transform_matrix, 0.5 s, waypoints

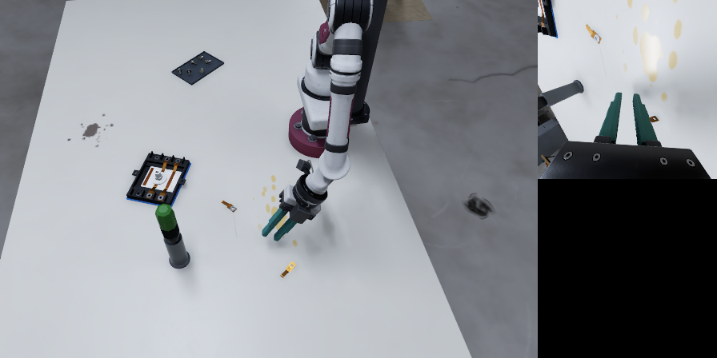R 185 326 805, 50 4 -87, -85 21 -48, 20. Camera 275 837 1661, -10 -61 -78, -99 15 1
matrix: -0.165 -0.851 0.498 0.185 -0.976 0.214 0.042 0.326 -0.142 -0.479 -0.866 0.805; gripper: 0.020

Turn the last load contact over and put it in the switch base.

matrix: -0.610 -0.713 0.347 0.153 -0.678 0.696 0.238 0.377 -0.411 -0.090 -0.907 0.804; gripper: 0.023
